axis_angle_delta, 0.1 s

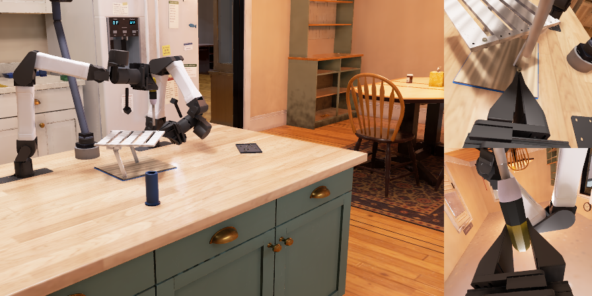R 249 166 296, -7 99 -10, -100 -7 0, 27. L 254 180 113, -2 -92 -38, -100 3 -1, 1. Camera 1772 -1031 548, -67 70 -25, 72 69 0

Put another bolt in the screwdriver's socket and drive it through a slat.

right position: 0.0 0.0 0.0; gripper: 1.7
left position: -0.3 -0.6 0.2; rotation: -0.97 0.22 -0.01 1.4; gripper: 0.0
